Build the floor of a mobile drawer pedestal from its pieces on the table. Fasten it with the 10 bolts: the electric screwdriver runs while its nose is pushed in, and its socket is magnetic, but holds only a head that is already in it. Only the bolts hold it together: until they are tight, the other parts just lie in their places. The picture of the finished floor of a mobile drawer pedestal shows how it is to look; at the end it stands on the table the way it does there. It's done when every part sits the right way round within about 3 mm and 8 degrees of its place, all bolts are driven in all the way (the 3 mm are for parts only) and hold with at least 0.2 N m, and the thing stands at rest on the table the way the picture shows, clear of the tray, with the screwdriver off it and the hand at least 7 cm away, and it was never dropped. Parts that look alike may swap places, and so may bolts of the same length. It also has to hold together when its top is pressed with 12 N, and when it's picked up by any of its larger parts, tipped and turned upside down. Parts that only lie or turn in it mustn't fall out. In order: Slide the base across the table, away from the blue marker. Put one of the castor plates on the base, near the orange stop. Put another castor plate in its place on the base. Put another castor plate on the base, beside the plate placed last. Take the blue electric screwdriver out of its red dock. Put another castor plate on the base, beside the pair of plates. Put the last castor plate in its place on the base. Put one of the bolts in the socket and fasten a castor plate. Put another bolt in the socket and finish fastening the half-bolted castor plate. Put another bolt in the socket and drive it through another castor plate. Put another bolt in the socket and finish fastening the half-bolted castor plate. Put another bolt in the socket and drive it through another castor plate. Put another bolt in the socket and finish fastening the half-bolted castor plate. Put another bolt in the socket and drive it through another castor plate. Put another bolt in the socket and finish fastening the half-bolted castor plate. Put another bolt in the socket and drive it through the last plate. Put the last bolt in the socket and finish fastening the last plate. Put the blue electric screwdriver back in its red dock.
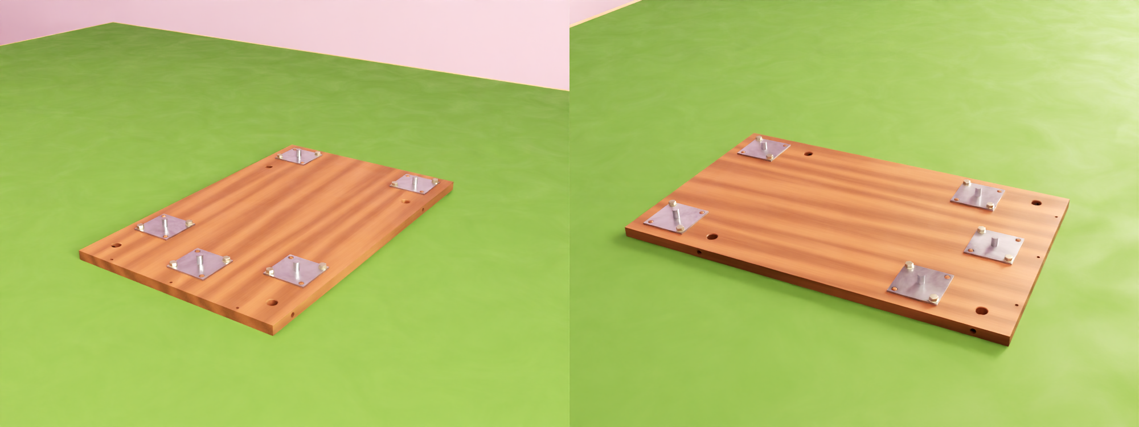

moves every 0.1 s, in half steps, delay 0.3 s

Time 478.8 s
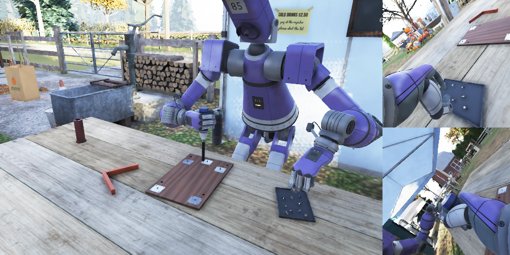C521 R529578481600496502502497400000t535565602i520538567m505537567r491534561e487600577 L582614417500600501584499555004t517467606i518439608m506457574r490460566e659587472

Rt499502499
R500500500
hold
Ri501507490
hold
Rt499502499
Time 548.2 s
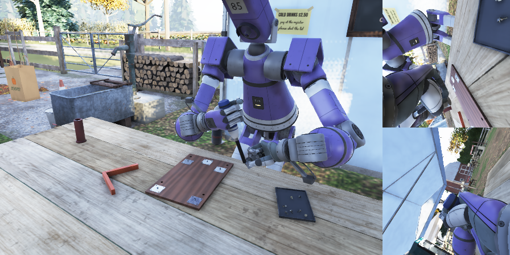C521 R543554439592460503499491400000t534565602i520538568m506537567r491534561e504601533 L543601435413547515478491403000t519457605i519447607m507455563r490457556e629587453

Lt500496498
Rt499501499
Rr498510493
Rm499507491
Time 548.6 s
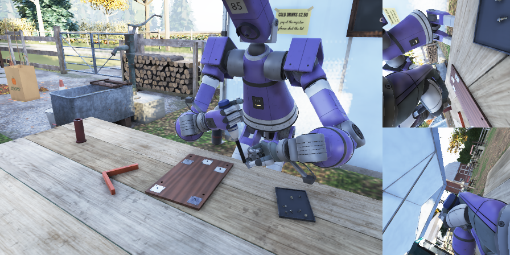C521 R543554439591460503499491400000t535565602i520538568m506537567r491534561e504601533 L543601435413547515478491403000t519457605i519448607m507455563r490457556e629587453

hold
L500498500t499500500i500501499
L504502501m500500502r500501502
L510506501m500501503r500501503
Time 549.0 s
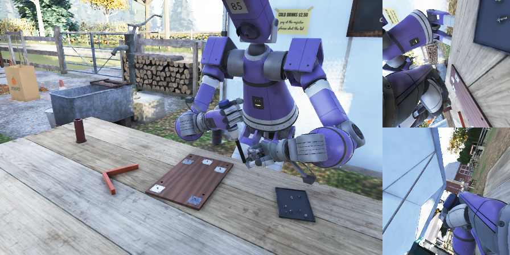C521 R543554439591460503499491400000t535564602i520538568m506537567r491534561e504601533 L543601435413547515478491403000t519457605i519448607m507455563r490457556e629587453

L513508501m500501503
Rm500507491 L511510500m500501503r500501502
Rt499502499 L508514500r500501502
L508516500
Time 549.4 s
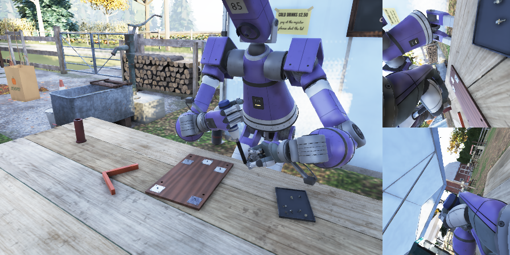C521 R543554439591459503499491400000t535564602i520538568m505537567r490534561e504601533 L544602436413546515478491403000t519457605i519447607m507456565r490458557e629587453

Rr500510493 L508516500
Rt499503499 L510514499
Rm501507491 L513510499
Rt499503498 L517506497
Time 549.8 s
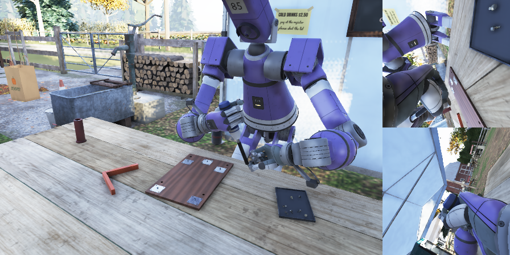C521 R543555439591458503499491400000t535564602i520538568m505537567r490534561e505602533 L546605436413546515478491403000t518458605i519447607m507457567r490459560e631588454

L518502496
L516500496
L507498499
hold
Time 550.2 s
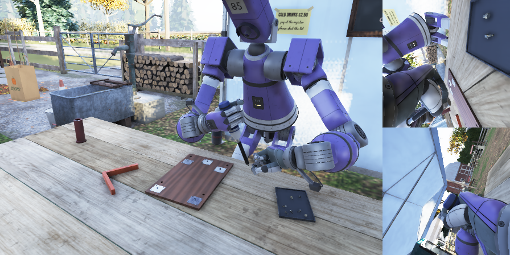C521 R543555439590457503499491400000t535565603i520538568m506537567r491534561e505602533 L548607435413546515478491403000t518458605i519447607m507457567r490459560e633588455

Rt499503498r499510493
Rm500507491
hold
hold
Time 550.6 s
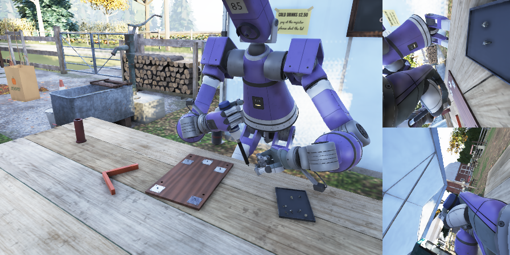C521 R543555439590457503499491400000t535565602i520538568m506537567r491534562e505602533 L550607435413546515478491403000t518458605i519447607m507457567r490459560e634587455

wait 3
Ri502506490
hold
hold
Rt499501499
Rm499507491
Rt500501500i501507490
Rr498510493
hold
hold
Rt499502499i501507490
Rt499502498m500507491
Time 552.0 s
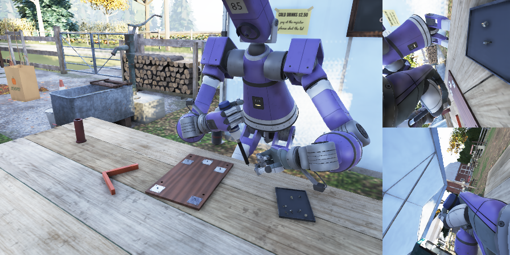C521 R543555439590457503499491400000t535564602i521538568m505537567r491534562e505602533 L550607435413546515478491403000t518458605i519447607m507457567r490459560e634587455

Rr499510492
Rt498502498i500507490
Rm501507491
Rt498502499
Rr500510493
Rt499503499
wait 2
Ri501506490
Rt499503498r499510492
hold
R497500503 L501500501t500501501i500500499m500500502r500500501
R494500508500502503500t500503497i501506490 L503500500t500503501i500499500m500499504r500501504
R482506521501504507500 L507500499t499510503i499492501r500501505
R469512537504506513500 L510500499500498500500m500499504
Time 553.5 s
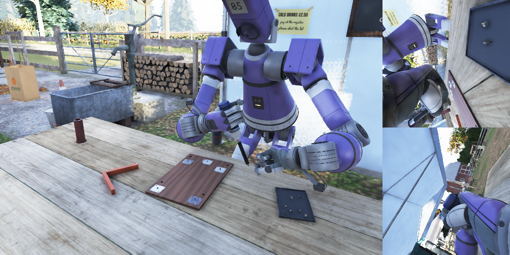C521 R543555439590457503499491400000t534565602i520538568m506537567r491534561e505602533 L550607435413546515478491403000t518458605i519447607m507457567r490459560e634587455

R452520557506508520500t499503498m500507491 L513500499500494494500t500507500r500500502
R436524572504512524500 L516498499500488489500r500500501
R425526584506514525500 L516496496500476480500t500501499m499500501
R424528588509514528500 L514496494499464473500
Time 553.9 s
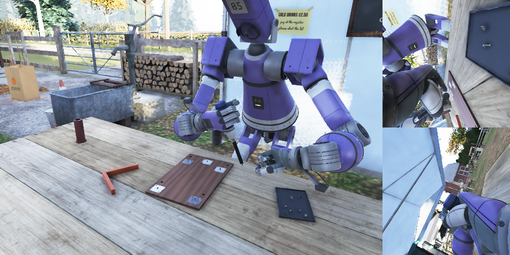C521 R540556443592461500497493400000t535565601i520538568m506537567r491534561e501603538 L551607434413546515479491403001t517465607i518441608m507456571r490460565e635587456

R425528586507512527500e444474608 L511494494499454465500m500501501
R427530582506512525500 L510494493501446459500
R436532569504508521500 L507496493504442459500
R446534557504506516500t498503499m499507492 L506496492506442460500
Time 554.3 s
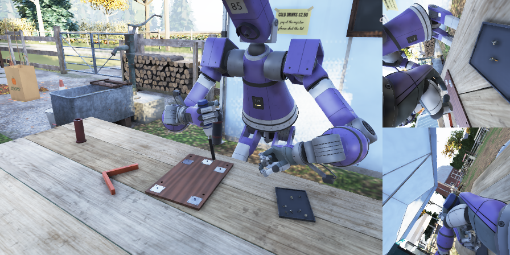C521 R526562459597478489488496401000t535565601i520538568m506537567r491534561e489602558 L554607433418558501493492401005t518467606i518439608m506456573r490460566e641585457

R459534541503502508500 L506496489511440463500
R470530527501500504500 L506494486517438466500
R483524514500500503500 L507496484520436472500
R492518506m500507491 L506498486521434473500
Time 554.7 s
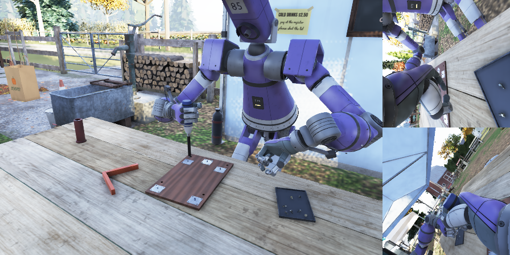C521 R512570474598493482481498402000t535565601i520538568m505537567r491534561e483597577 L557607430444579474530490405004t517467606i518439608m507457574r490460566e648581457

R497512503i502506490 L507502484523434477500
R500506500 L506502483524434484500
L508504480524432490500
Rt500501499 L510504482521432493500
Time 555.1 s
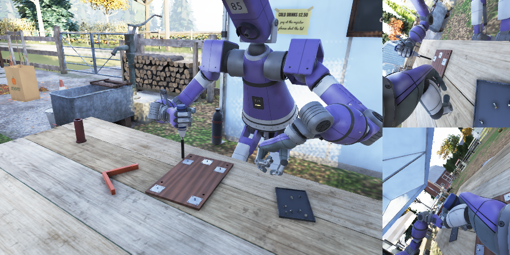C521 R508575478598495481481499402000t534565602i520538568m505537567r491534561e485597581 L560606427477592467567490427004t517467606i518439608m507457574r490460566e647578454

L513508482521432496500
Rm501507491 L513508482520430500500
Ri501507490 L513510482517428503500
L513510482513428504500
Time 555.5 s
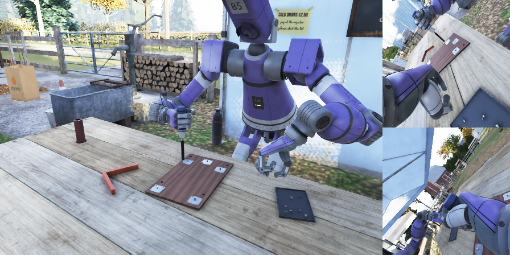C521 R508576478598495481481498402000t534565602i520538568m505537567r491534561e485597581 L562607423500597478593492465004t517467606i518439608m507457574r490460566e647578454

L516510482511428506500
L516508482508428506500
Ri500506490 L514510483507426507500
L513512482503428508500
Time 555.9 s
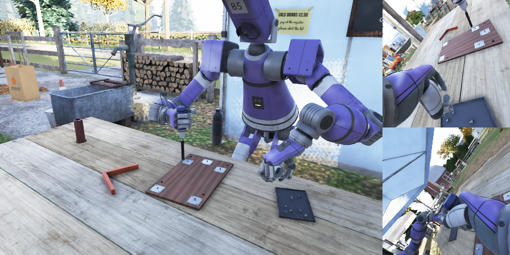C521 R508576478598495481481498402000t535564602i520538568m506537567r491534561e485597581 L565609420507599492599494514004t517467606i518439608m507457574r490460566e650579457

L513512484500432506500
Rm500507491 L514510486499434504500
Rt499502499 L511508489499444504500
L508506491497456503500
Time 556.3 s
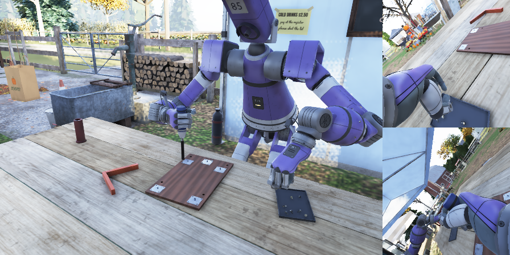C521 R508576478598495481481498402000t535564602i520538568m506537567r491534561e485597581 L568612416504600500579497561004t517467606i518439608m507457574r490460566e651582461

L504504493499474501500
Rt499503499 L501502496500486500500
Rm499506491 L501502499
Rt499503498r498510493
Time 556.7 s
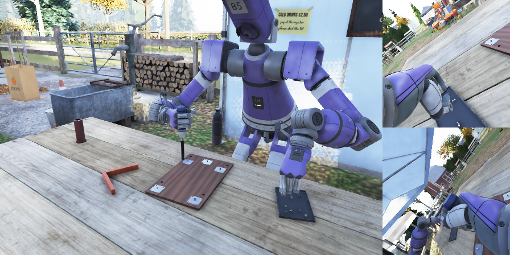C521 R508576478598495481481498402000t535564602i520538568m506537567r491534561e485597581 L570613414500600500548500588004t517467606i518439608m507457574r490460566e648588464

hold
hold
Ri501506490
hold
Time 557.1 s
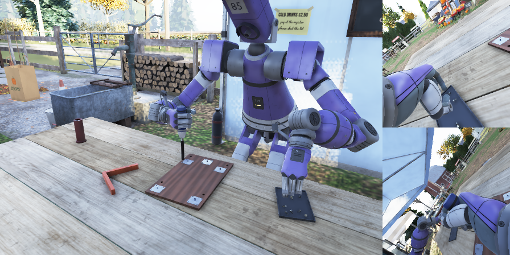C521 R508576477598495481481498402000t535565603i520538568m505537567r491534561e485597581 L570614413500600500542500591004t517467606i518439608m507457574r490460566e647589464

Rm501507491r500510493
hold
Rt498503498
Rr499510492
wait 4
Ri502506490
R497500500t499504497
R497502500
R497502500t500501499
R497504500
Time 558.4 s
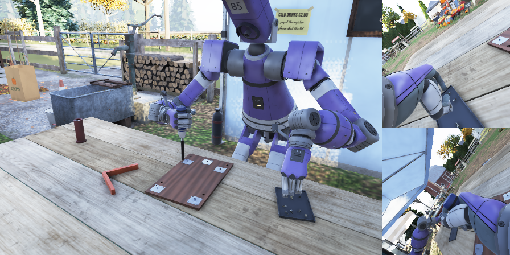C521 R508576478598495481481498402000t534565602i520538568m506537567r491534561e485597580 L570614413500600500543500590004t517467606i518439608m507457574r490460566e647589464

Ri501506490
R500504500t499501500
R501504501
R501504501
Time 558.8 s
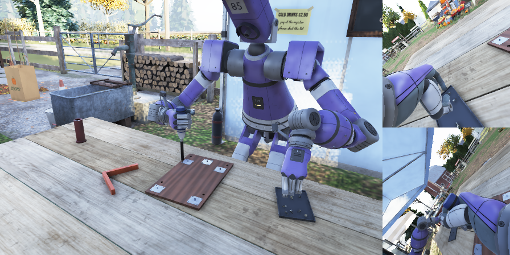C521 R507577477598495481481498402000t535565602i521538568m506537567r491534561e485598580 L570614413500600500543500590004t517467606i518439608m507457574r490460566e647589464

R500504500m499506490
R500504500i500507490
R500504500t499502499
R500504500
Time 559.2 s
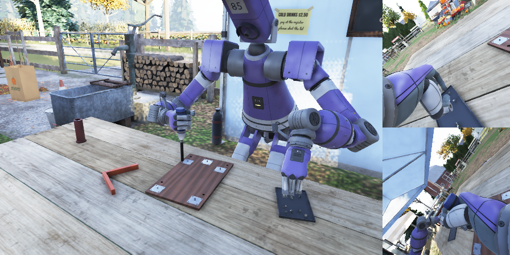C521 R507578478598495481481498402000t535564603i520538568m506537567r491534561e485598580 L570614413500600500543500590004t517467606i518439608m507457574r490460566e647589464

R500504500m500507491
R500498500t499503498
hold
hold
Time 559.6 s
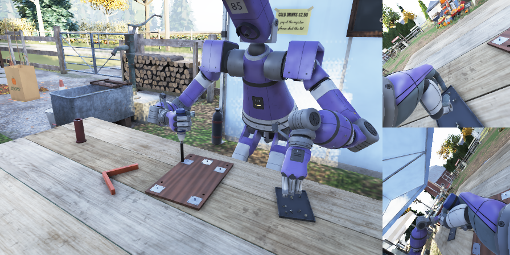C521 R507578478598494481481498402000t535564603i520538568m505537567r490534561e486598580 L570614413500600500543500590004t517467606i518439608m507457574r490460566e647589464

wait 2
Rt499503498m501507491
Ri501506490
R500500500
R500506500
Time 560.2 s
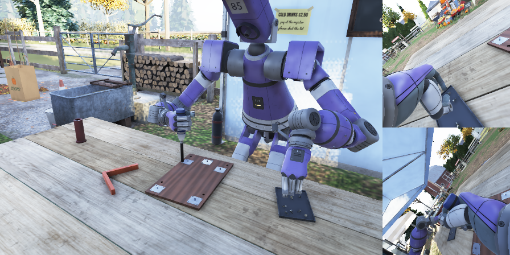C521 R507578478598495481481498402000t535565602i520538568m506537567r490534561e486598580 L570614413500600500543500590004t517467606i518439608m507457574r490460566e647589464

R500514500
R499520501
hold
R499512499t499504498
R499514499
Rm499507491
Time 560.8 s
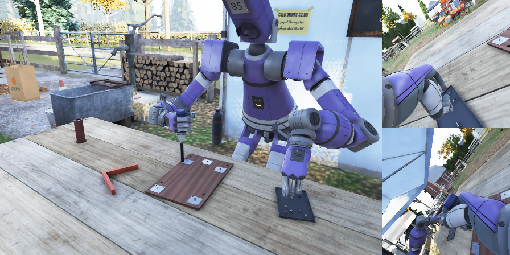C521 R508580478598495481481498402000t535565602i520538568m506537567r491534562e486599580 L571614413500600500543500590004t517467606i518439608m507457574r490460566e647589464

R497510500
hold
Rt498504497
hold
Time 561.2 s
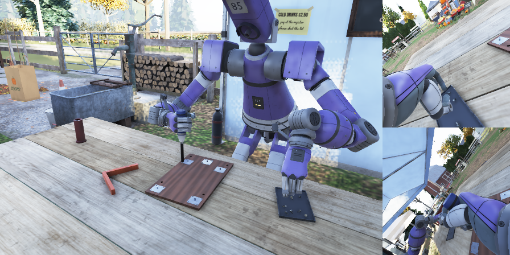C521 R508580478598496481481498402000t535565602i520538568m506537567r491534562e486598580 L571614413500600500543500590004t517467606i518439608m507457574r490460566e647589464

hold
hold
R497510500
hold
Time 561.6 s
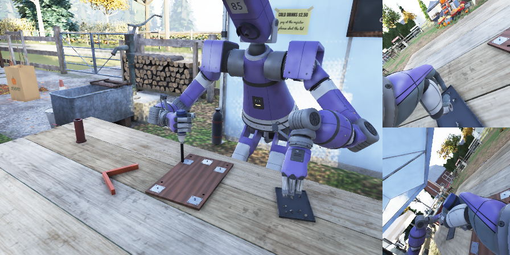C521 R508580478598496481481498402000t534565602i520538568m505537567r491534562e486598580 L571614413500600500543500590004t517467606i518439608m507457574r490460566e647589464

Rm500507491
hold
R497510497
hold
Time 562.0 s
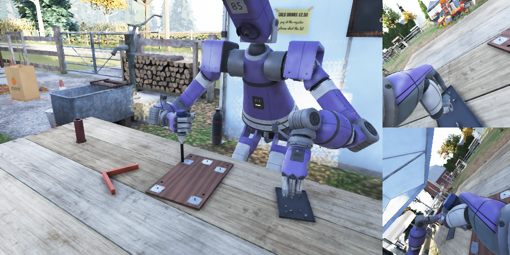C521 R508580478598496481481498402000t534565602i520538568m505537567r491534562e486599581 L571614413500600500543500590004t517467606i518439608m507457574r490460566e647589464

R497510500t499503497
hold
R497510500i501506489
Rr499510491
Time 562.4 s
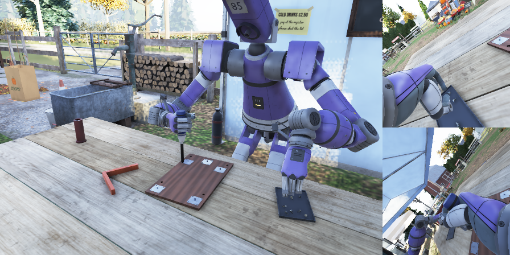C521 R508580478598496481481498402000t534565602i520538568m505537567r491534562e486599580 L571614413500600500543500590004t517467606i518439608m507457574r490460566e647589464

hold
R497510500
Rt499503499
R496510499
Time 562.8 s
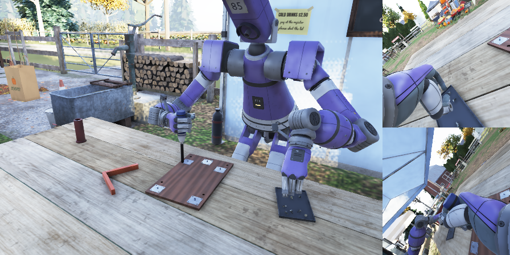C521 R508580478598496481481498402000t534566601i520538568m505537567r491534562e486599580 L571614413500600500543500590004t517467606i518439608m507457574r490460566e647589464

hold
Ri501507490r499510492
hold
R497510500
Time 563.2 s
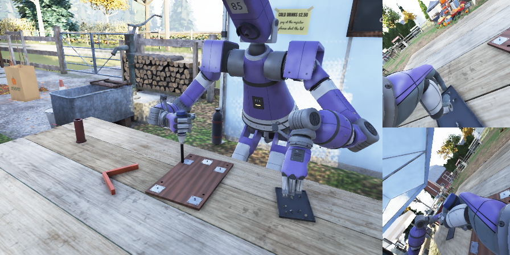C521 R508581478598496481481498402000t534565602i520538567m505537567r491534561e486599580 L571614413500600500543500590004t517467606i518439608m507457574r490460566e647589464

hold
Rr499510492e551540477
hold
hold
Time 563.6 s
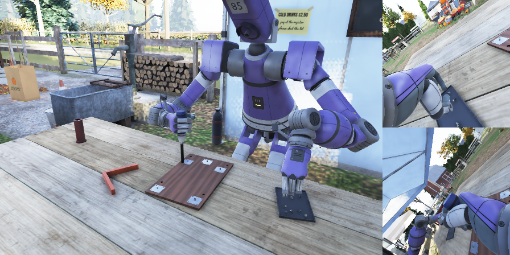C521 R508581478598496481481498402000t535565602i520538567m505537567r491534561e486599580 L571614413500600500543500590004t517467606i518439608m507457574r490460566e647589464

Rm500507492
hold
hold
Rt498504498
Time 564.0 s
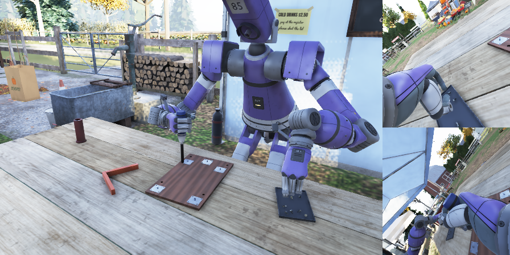C521 R508581478598496481481498402000t535565602i520538567m505537567r491534561e492603577 L571614413500600500543500590004t517467606i518439608m507457574r490460566e647589464

hold
hold
Ri501507490
hold
Rt499505497
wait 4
Rr498510492
Rt499504496m500507491
hold
Ri500507490
Rt498504497
hold
Rr499510492
Rt499503498
hold
Rt499503499
hold
Ri501507490
hold
hold
Rm499507491r500510492
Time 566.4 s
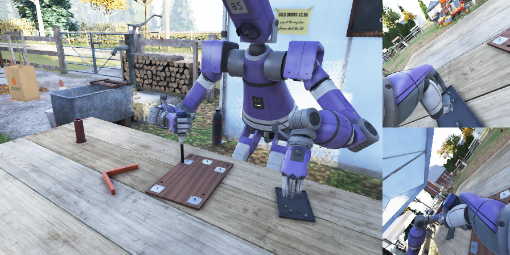C521 R508581478598496481481498402000t534565602i520538568m505537567r490534562e492603577 L571614413500600500543500590004t517467606i518439608m507457574r490460566e647589464

hold
hold
hold
hold
Rr499510492
Rm500507491
hold
hold
Rt499504497
Rr498510492
hold
hold
Ri501506490
hold
hold
Rr499510492
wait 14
Rm500506490
hold
Rt499504498r500510492
hold
hold
Rm500507491r499510492
hold
hold
hold
R503510494503500503500 L500504500
R513510490506500508500 L500506500
R524514484511500517500 L499518499497502500500
R537520477517500528500r498510492 L499534499494502503500
R545528472518500532500 L500544500494502503500
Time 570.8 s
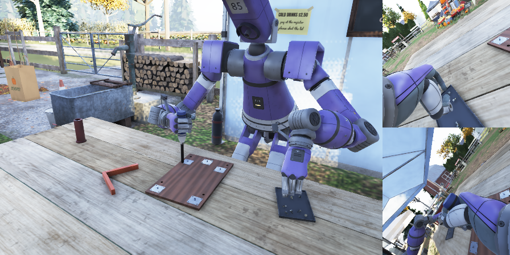C521 R509581477598498481481499402000t535565602i520538568m506537567r491534562e492603577 L571614414500600500543500590004t517467606i518439608m507457574r490460566e647589464

R545530472520502534500t498504497 L500544500494502503500
R538528476518502530500 L500536500
R531524480514500523500 L500528500
R521512487509500514500 L499518499
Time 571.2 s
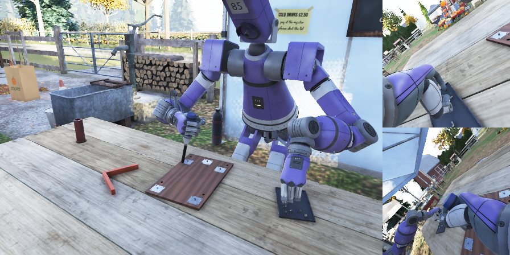C521 R517585472597519482481506402000t535565602i520538568m506537567r490534561e487600575 L571621413499600497544503590004t517467606i518439608m507457574r490460566e649591467

R513498493 L499512499
R507486496500500500500r499510492 L500508500
R506474497497500497500
R504476499497500497500
